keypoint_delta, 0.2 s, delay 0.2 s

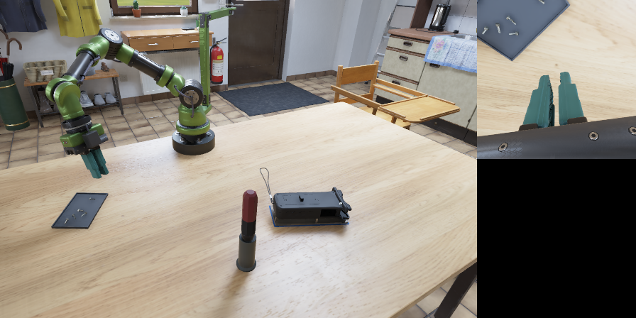R -363 461 678, 26 96 -14, 52 -1 85, 12. Camera 584, 2 52 86, 100 -3 0

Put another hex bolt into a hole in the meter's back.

R431545468545491525517492526
